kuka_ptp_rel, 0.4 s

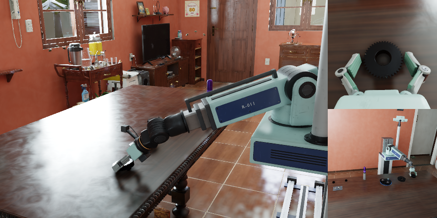R joints -28 72 12 27 -35 -36 -129, 632 219 21, 71 -2 -70, -2 -100 0, 96. Torso joints 605. Base. Camera -28 1194 578, 42 -86 -28, -90 -43 -2

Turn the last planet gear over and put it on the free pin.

PTP_REL {A1 0.01, A2 -0.03, A3 0.1, A4 0.1, A5 0.05, A6 0.08, A7 -0.10}
GRIP(70.0)
